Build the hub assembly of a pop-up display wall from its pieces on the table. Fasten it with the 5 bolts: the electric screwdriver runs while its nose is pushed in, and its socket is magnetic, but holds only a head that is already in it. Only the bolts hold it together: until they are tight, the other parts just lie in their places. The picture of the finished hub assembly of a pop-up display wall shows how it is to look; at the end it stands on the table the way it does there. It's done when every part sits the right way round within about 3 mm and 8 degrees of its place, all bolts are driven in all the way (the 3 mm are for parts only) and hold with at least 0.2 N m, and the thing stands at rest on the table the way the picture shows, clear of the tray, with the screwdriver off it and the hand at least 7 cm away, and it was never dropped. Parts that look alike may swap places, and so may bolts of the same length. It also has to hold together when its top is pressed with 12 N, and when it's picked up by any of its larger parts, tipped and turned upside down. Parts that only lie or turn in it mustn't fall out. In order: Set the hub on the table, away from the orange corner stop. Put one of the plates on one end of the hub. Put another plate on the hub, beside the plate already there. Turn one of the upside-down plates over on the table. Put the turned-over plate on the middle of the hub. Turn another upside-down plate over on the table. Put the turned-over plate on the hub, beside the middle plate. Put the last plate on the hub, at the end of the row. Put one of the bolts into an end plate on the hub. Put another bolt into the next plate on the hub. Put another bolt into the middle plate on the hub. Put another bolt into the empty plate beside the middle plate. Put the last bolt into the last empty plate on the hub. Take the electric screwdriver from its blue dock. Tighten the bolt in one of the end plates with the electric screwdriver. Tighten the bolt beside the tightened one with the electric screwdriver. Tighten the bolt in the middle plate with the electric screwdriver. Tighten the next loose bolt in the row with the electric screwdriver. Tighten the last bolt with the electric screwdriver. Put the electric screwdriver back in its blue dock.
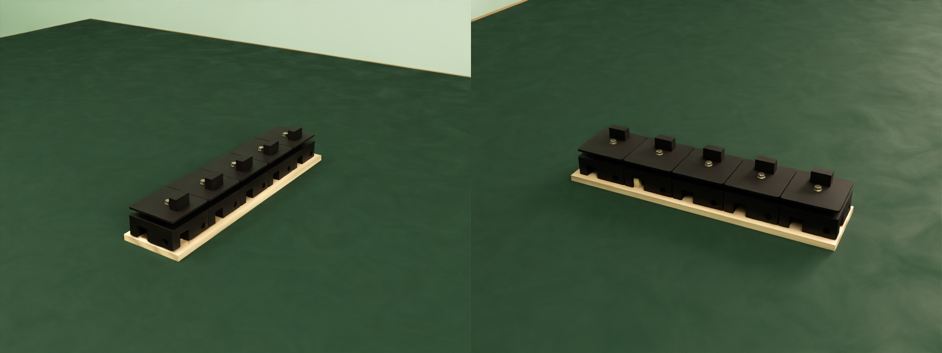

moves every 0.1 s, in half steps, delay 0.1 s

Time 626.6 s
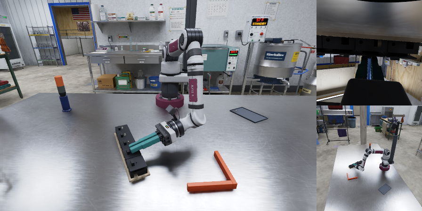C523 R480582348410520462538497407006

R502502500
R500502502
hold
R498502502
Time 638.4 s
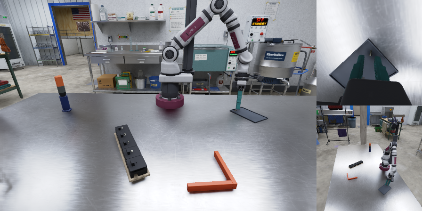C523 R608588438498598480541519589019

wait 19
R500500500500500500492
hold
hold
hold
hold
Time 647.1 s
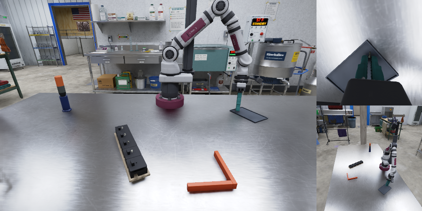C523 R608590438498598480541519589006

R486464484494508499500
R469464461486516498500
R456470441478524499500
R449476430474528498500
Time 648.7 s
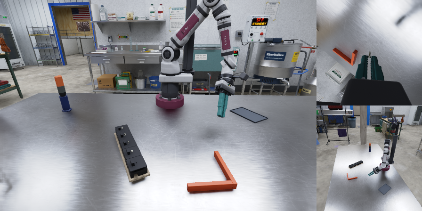C523 R565574389472570434585550516006

R431490442470530500500
R430490440472530498500
R430492440472530498500
R427492443472530498500
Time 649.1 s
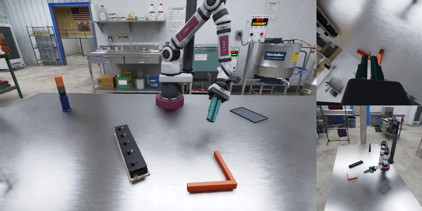C523 R548572375456555429586548484006

R427492445472530498500
R427492447472530498500
R425494447472530498500
R425498447472530498500
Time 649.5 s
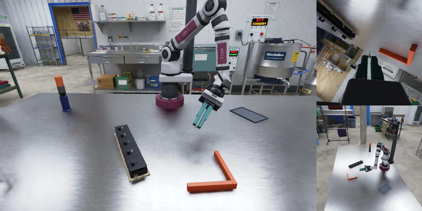C523 R534571364443544430582542460006

R424502449472530498500
R424502453472530498500
R423502455472530498500
R423502455472528498500
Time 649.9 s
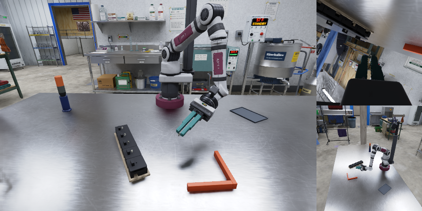C523 R518571354429532437570530436006

R423504455472528498500
R423504455474528498500
R423504457474528496500
R421506461472528496500
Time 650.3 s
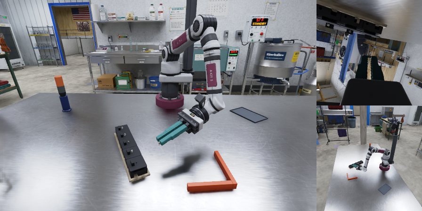C523 R499572343416521451552512416006

R428512466476526499500
R441516474480522499500
R462522483486514498500
R483528490
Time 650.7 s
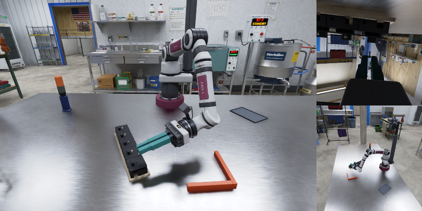C523 R487575337409516462538499407006

R497528495
R500518498
R500510500
R500504500
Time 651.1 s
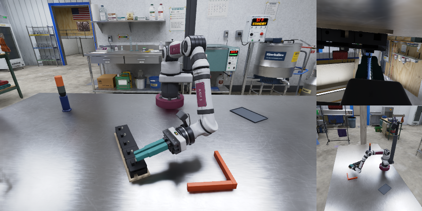C523 R486580336409516462538498407006

hold
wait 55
R500504502
R500506502
R500506500
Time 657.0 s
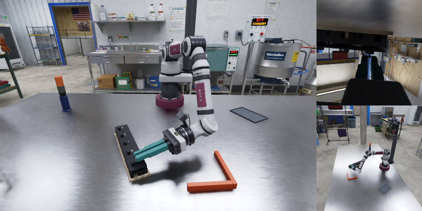C523 R486580336409516462538498407006

R500506500
R500504500
R500502500
R500504500
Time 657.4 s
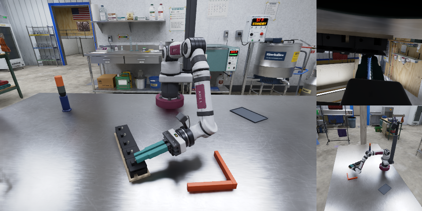C523 R486581336409516462538498407006

R500504500
hold
hold
hold
hold
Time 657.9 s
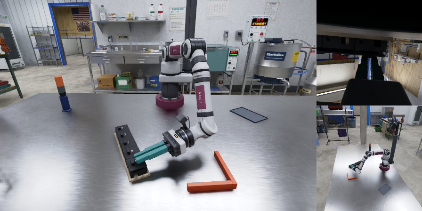C523 R486582336409516462538498407006

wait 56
R500502500
R500504500
R500504500
R502504500
hold
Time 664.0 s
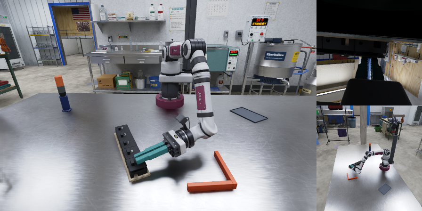C523 R486582336409516463538498407006

hold
R500502500
hold
hold
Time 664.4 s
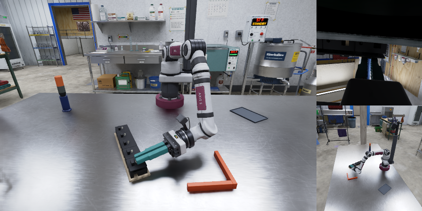C523 R486582336409515462538498407006

R500502498
hold
hold
R502502498
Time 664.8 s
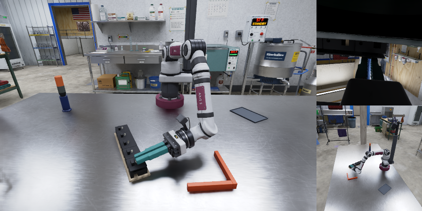C523 R486582336409515463538498407006

R500502498
R500502500
hold
R500502500500500500514
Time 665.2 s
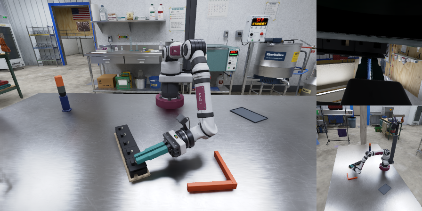C523 R486582336409515462538498407006

R500502500500500500509
hold
hold
hold
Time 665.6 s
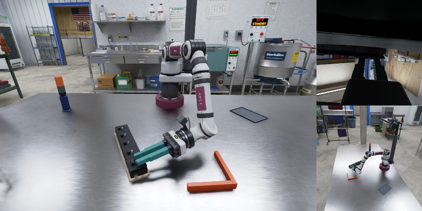C523 R486583336409515462538498407015

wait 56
R498490500
R498474502498502498500
R488462512492506497540
R470460530485514494540
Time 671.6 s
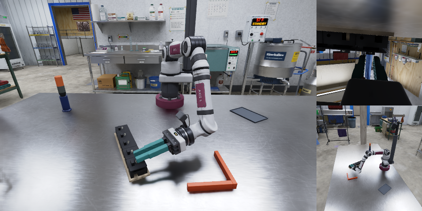C523 R486579337408516463537497407015

R456464542479522491539
R448468551475526489500
R446470555475528489500
R446470555473530488500
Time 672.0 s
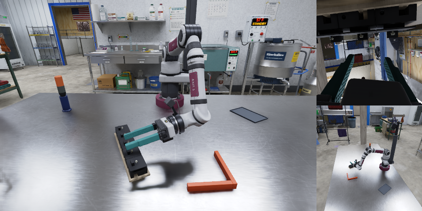C523 R476571346405518474522480405058

R446472553473530488500
R446474551473530488500
R445476549473528488500
R444476551475528489500
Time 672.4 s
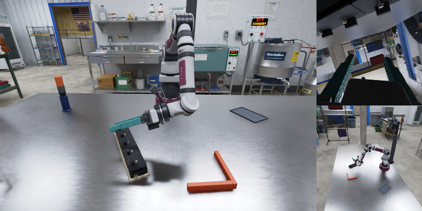C523 R465565357403523490500460408058

R446476553475528489500
R448474553473530488500
R450476554473528488500
R450478556473528488500
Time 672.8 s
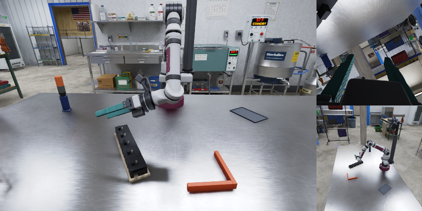C523 R452559370406532505476442422058

R448478555473528488500
R450480554475530489500
R450480552475528489500
R451480550473528488500
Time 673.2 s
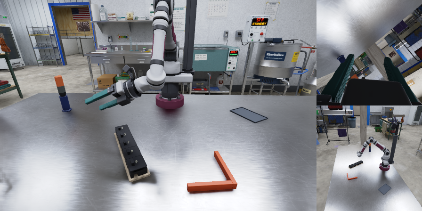C523 R442555380410541515459433438058

R451480550474528486500
R451482548475528489500
R451482548475528489500
R451482548473526488500
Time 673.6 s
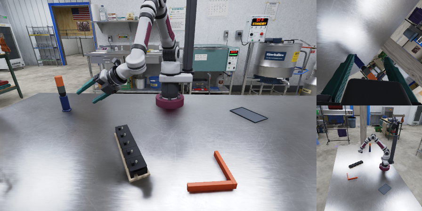C523 R431551391419553523442428462058

R451482548473526488500
R451484548475528489500
R449486547475528489500
R451484546475526489500
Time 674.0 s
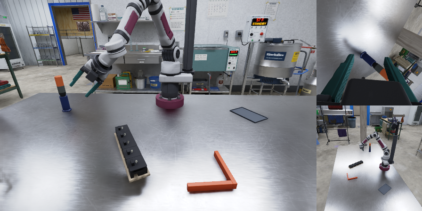C523 R419547403431567527429430493058

R451484548475526489500
R453484548473528488500
R453486548473528488500
R453486548475526489500
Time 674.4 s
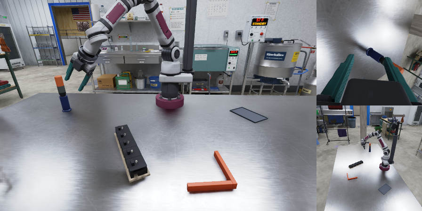C523 R410544412442577526425437518058

R453486546475526489500
R454486544475526489500
R452488544475526489500
R448488543475528489500
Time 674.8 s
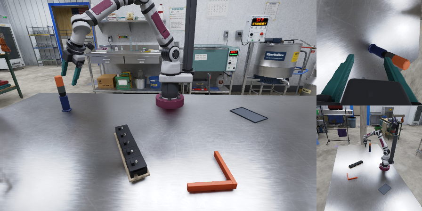C523 R399541423454586521425450543058

R448488543475528490500
R452490544473526490500
R454490544473526488500
R452490544475526489500
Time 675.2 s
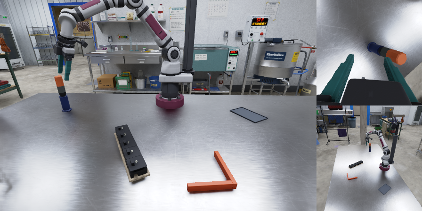C523 R388539434467594509434470569058

R450490542475526490500
R450490543475528490500
R450490543475526489500
R452492540475524490500
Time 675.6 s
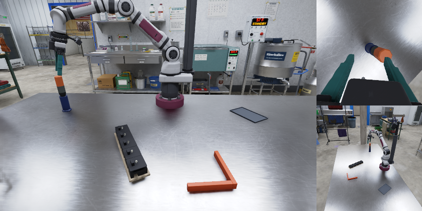C523 R378537442475597499446487583058

R461500533481520493500
R475514521488514496500
R486518510494506497500
R494510503498502500500
